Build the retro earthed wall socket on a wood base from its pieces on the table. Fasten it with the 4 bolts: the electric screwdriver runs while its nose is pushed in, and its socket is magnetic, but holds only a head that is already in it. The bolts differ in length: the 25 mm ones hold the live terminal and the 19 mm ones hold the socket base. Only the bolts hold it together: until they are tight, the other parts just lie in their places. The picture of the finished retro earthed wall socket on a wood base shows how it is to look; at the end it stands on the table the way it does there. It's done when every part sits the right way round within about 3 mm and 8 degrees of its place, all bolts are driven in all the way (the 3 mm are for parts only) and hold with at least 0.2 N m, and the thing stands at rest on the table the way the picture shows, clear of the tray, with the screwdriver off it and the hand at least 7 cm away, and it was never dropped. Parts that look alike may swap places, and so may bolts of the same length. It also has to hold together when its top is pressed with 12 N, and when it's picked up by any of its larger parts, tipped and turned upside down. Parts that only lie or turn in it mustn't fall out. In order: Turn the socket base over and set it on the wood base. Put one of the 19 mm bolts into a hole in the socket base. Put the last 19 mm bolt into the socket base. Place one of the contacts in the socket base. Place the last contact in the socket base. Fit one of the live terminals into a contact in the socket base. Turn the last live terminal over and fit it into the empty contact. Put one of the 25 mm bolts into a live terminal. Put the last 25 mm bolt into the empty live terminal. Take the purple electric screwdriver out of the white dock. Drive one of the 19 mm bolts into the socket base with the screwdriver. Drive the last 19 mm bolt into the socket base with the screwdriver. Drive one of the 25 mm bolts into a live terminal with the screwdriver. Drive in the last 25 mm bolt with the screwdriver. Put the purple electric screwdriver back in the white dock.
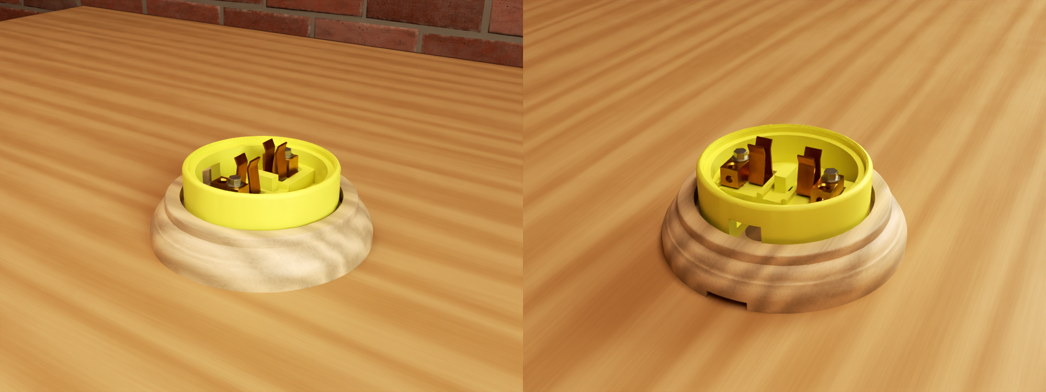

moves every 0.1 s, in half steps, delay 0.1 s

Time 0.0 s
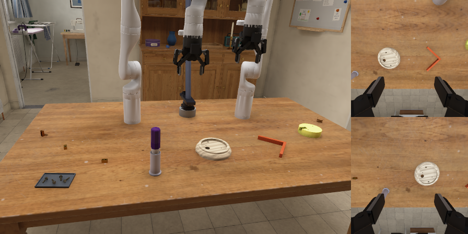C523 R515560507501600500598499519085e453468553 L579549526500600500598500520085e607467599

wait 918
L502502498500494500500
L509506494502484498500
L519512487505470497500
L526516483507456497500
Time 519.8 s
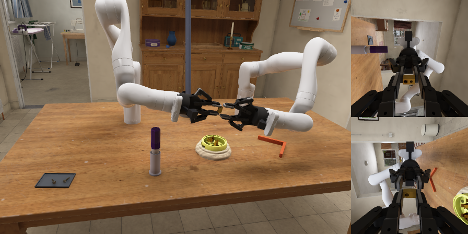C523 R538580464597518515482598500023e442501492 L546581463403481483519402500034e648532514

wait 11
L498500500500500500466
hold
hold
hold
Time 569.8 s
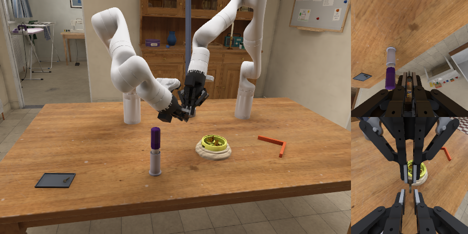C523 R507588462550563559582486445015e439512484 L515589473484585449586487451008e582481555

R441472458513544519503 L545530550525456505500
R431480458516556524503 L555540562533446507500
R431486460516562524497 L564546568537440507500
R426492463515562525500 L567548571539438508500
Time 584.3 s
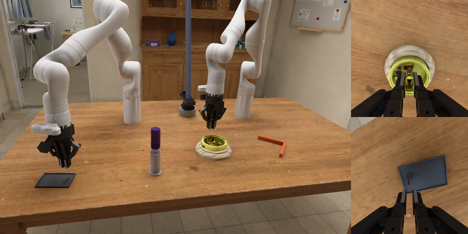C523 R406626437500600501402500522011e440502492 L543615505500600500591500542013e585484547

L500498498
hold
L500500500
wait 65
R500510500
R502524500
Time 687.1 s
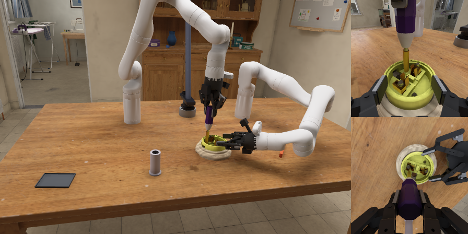C523 R538598499500600499565500424032e480480534 L552627494415524547548500587076e665583516

hold
R496514501
R497514504
hold
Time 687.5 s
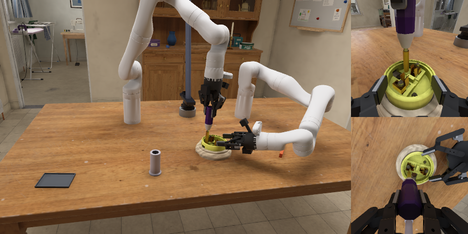C523 R538598498500600500565500424032e479480533 L552627494415524547548500587076e665583516

hold
hold
hold
hold
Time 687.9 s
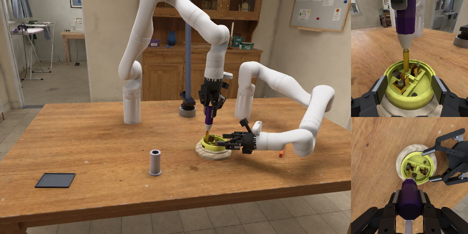C523 R538598498500600500565500424032e479480533 L552627494415524547548500587076e665583516

hold
hold
hold
hold
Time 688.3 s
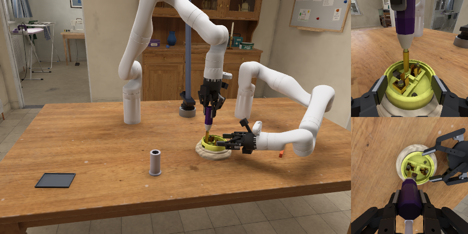C523 R538599499500600500566500425032e479480533 L552627494415524547548500587076e665583516

hold
hold
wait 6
R496508499
R498502500
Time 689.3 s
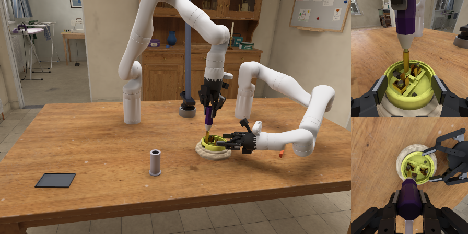C523 R538598499500600500565500424032e479480533 L552627494415524547548500587076e665583516

R498496500
R496490499
R496482499
R496466499
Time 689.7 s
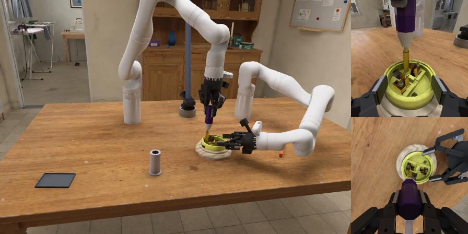C523 R538597498500600500565500424032e478480534 L552627494415524547548500587076e665583516

R498452502
R502438502
R504432503
R513438509
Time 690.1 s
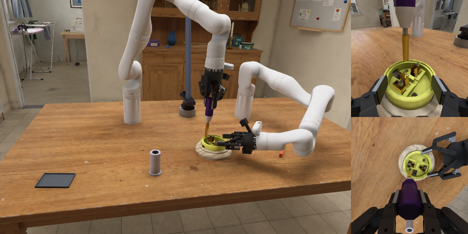C523 R538583499500600499565500424032e475477537 L552627494415524547548500587076e665583516

R521458516
R526478522
R521492518
R512500513
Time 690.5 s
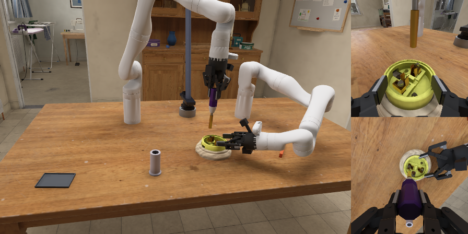C523 R542579503499600500565500424032e477477538 L552627494415524547548500587076e665583516

hold
hold
hold
hold
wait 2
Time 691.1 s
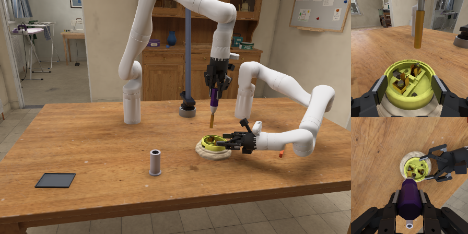C523 R543579503499600500565500424032e477477538 L552627494415524547548500587076e665583516

hold
hold
hold
hold
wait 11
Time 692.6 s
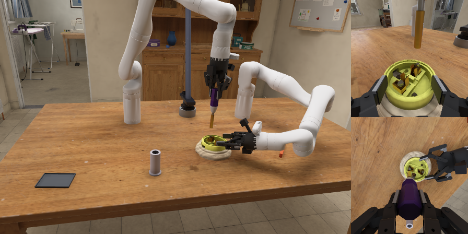C523 R543579503499600500565500424032e477477538 L552627494415524547548500587076e665583516

hold
hold
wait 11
R500506500
R502520500
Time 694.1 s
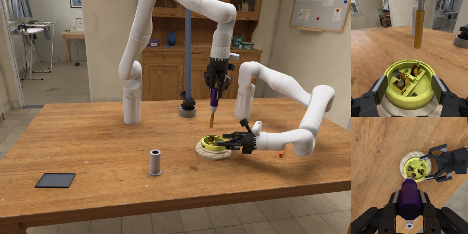C523 R543580503499600500565500424032e477477538 L552627494415524547548500587076e665583516

R502532502
R502536502
R504530501
R502524500
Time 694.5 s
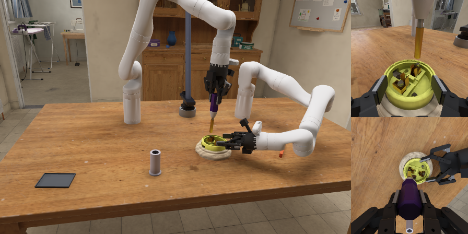C523 R543587503499600500565500424032e479479537 L552627494415524547548500588076e665583516

R500514500
R500508500
R500506500
hold
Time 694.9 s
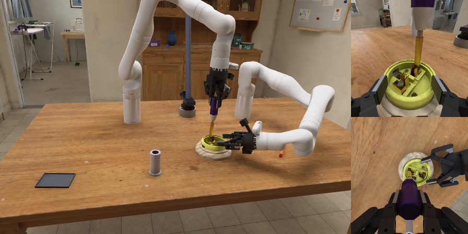C523 R543590503499600500565500424032e480479536 L552627494415524547548500588076e665583516

hold
R500500500
hold
R500502500
hold
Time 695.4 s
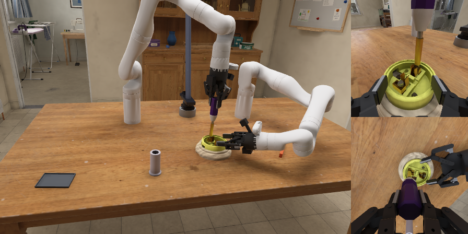C523 R543590503499600500565500424032e480479536 L552627494415524547548500588076e665583516

R500506500
R500508500
R500510502
R498512502
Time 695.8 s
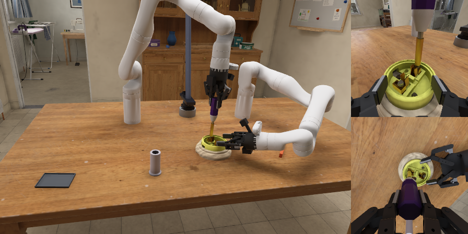C523 R544590503500600500565500424032e480479536 L552627494415524547548500588076e665583516

R498514500
hold
R498512498
hold
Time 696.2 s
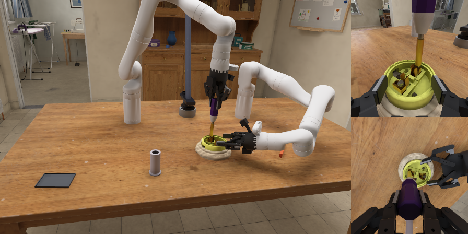C523 R543591503499600500565500424032e480479536 L552627494415524547548500588076e665583516

hold
hold
hold
hold
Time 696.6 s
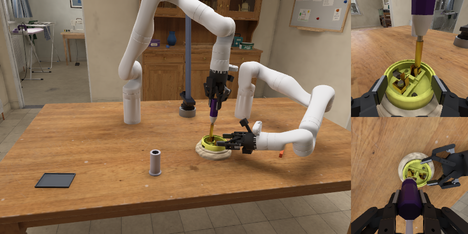C523 R543591503499600500565500424032e480480536 L552627494415524547548500588076e665583516

R500506500
R500508500
R500510500
hold
R498510500
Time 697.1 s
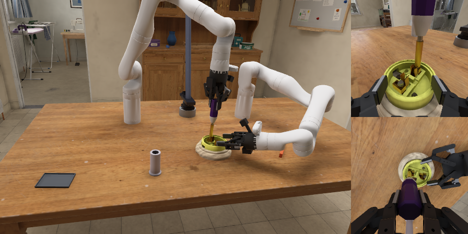C523 R543592503499600500565500424032e481480536 L552627494415524547548500588076e665583516

hold
R498510502
hold
hold
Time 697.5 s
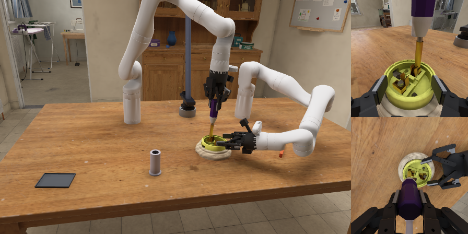C523 R543592503500600500565500424032e480479536 L552627494415524547548500588076e665583516

hold
R498510500
hold
R498510500
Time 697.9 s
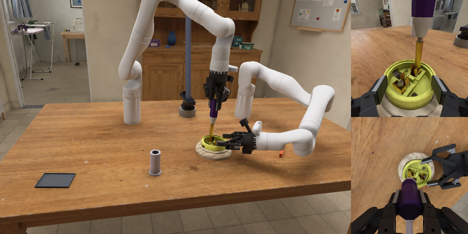C523 R543592503500600500565500424032e480480536 L552627494415524547548500588076e665583516

R500510500
R500510502
hold
R498510502
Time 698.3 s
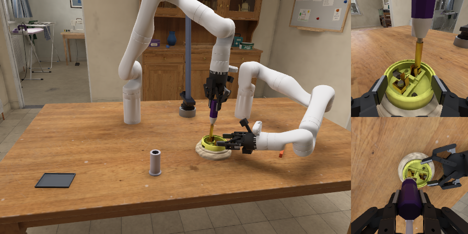C523 R543592504499600499565500424032e481480536 L552627494415524547548500588076e665583516

hold
R498512500
hold
hold
